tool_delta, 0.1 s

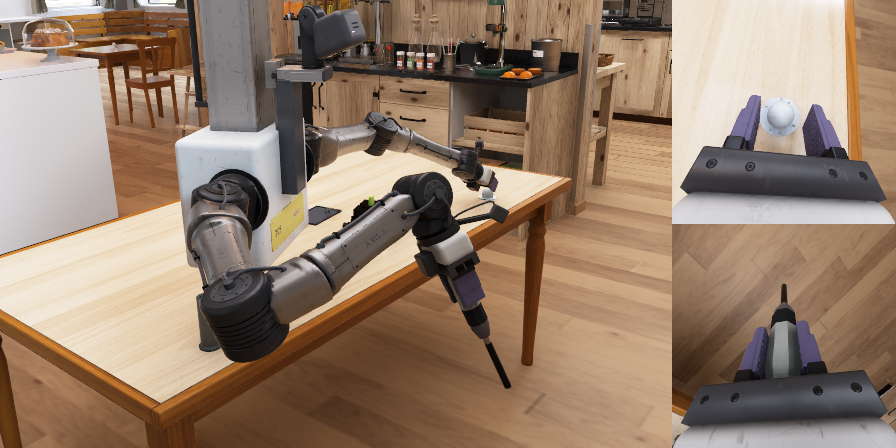R 193 492 1013, 41 91 -12, 28 -24 -93, 30. L 473 681 2217, 53 57 62, 76 0 -65, 51. Base. Camera 733, -1 34 94, 100 3 0

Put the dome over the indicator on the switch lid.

R500500499500500500470 L498501503 B500500500
